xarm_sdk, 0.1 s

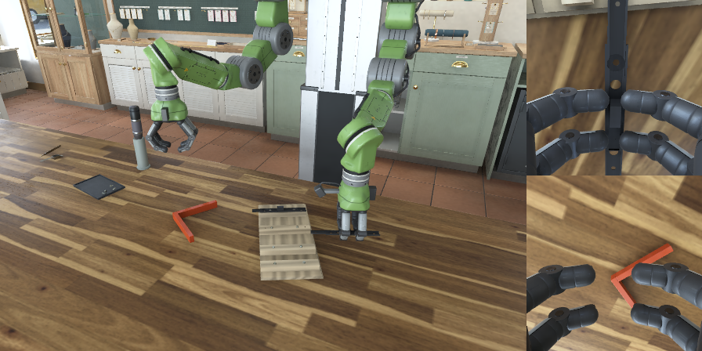R 492 -301 175, 0 0 -100, -42 91 0, 26, tips 18 -21 131, 18 21 131, -18 21 130, -18 -22 130. L 490 202 38, 0 0 -100, -93 -37 0, 8, tips 18 12 129, 18 -12 128, -18 -12 128, -18 12 128. Base. Camera 1255 344 589, -80 -39 -46, -43 90 -1
right.set_servo_cartesian([492.4, -300.9, 175.5, 179.8, 0.0, -155.0])
right.set_gripper_position(176)
right.move_thumb(18.4, -21.2, 130.5)
right.move_index(18.4, 21.0, 130.8)
right.move_middle(-18.4, 20.9, 130.4)
right.move_ring(-18.4, -21.5, 130.2)
left.set_servo_cartesian([490.3, 201.6, 38.0, 179.9, -0.2, -68.4])
left.set_gripper_position(55)
left.move_thumb(18.2, 12.2, 128.7)
left.move_index(18.4, -11.9, 128.0)
left.move_middle(-18.4, -12.1, 127.7)
left.move_ring(-18.4, 12.4, 127.8)
base.move(0.0, 0.0, 0.0)

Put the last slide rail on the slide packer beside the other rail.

right.set_gripper_position(178)
right.move_index(18.4, 20.9, 130.9)
right.move_middle(-18.4, 20.8, 130.4)
right.move_ring(-18.4, -21.8, 130.2)
left.set_servo_cartesian([495.8, 150.0, 41.4, 179.5, -0.5, -66.4])
left.set_gripper_position(0)
left.move_thumb(18.3, 9.4, 127.1)
left.move_index(18.4, -8.6, 125.3)
left.move_middle(-18.4, -7.4, 125.2)
left.move_ring(-18.4, 7.5, 124.3)
base.move(0.0, -0.1, 0.0)
